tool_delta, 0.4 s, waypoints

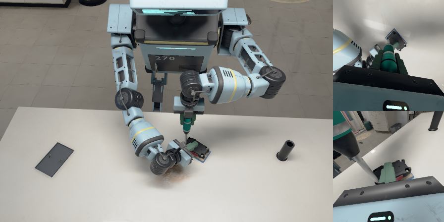R 119 1013 635, 70 33 63, 67 0 -75, 0. L 79 864 650, 0 100 -1, 100 0 -6, 32. Base. Camera 1073, 0 78 63, 100 0 0

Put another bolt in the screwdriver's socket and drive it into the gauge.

R501485444500494499515 L499500490500500500468 B500500500
